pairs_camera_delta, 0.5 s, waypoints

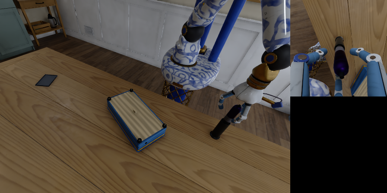R 363 65 576, -10 72 69, -94 16 -30, 67, tips 0 -42 147, 36 21 147, -36 21 147. Base. Camera 577, 9 -73 -68

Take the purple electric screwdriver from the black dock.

position x=-4 y=+27 z=+24 rotation rx=-0.3 ry=+0.0 rz=-0.1 grip=+1 thumb thumb_x=+0 thumb_y=+0 thumb_z=+0 index index_x=+0 index_y=+0 index_z=+0 middle middle_x=+0 middle_y=+0 middle_z=+0
